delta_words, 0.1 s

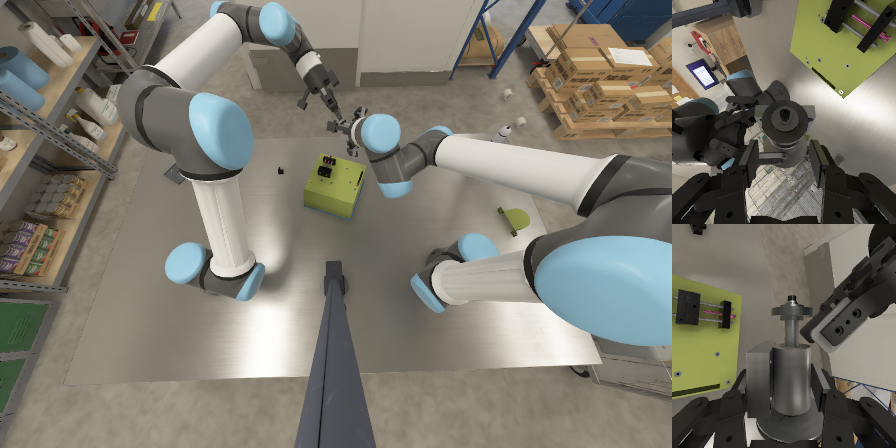R 53 554 552, -15 70 70, 19 -68 71, 53. L 11 536 604, 55 51 -66, 11 74 66, 52. Camera 840, 0 92 39, 100 0 0

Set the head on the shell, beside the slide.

R up 1 tipaway 0 close 10 L right 11 down 11 near 13 tipaway 0
